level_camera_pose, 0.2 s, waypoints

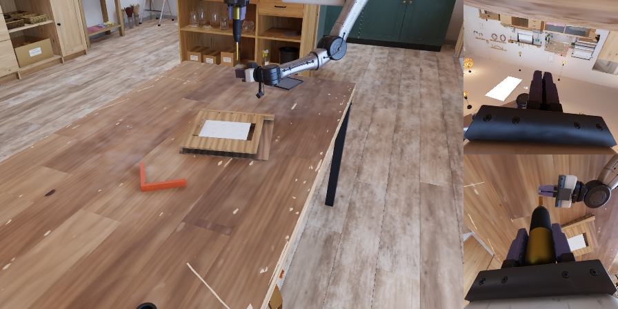R 22 300 1628, 1 100 1, 90 0 -44, 36. L 33 545 1632, -77 16 62, -63 -5 -77, 3. Base. Camera 650, 0 51 86, 100 0 0
R505575657501600501590500456036 L508636658423516562437495423003 B500500500

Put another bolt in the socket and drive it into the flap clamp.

R505577657501600501589500455000 L508637656421516559440499420006
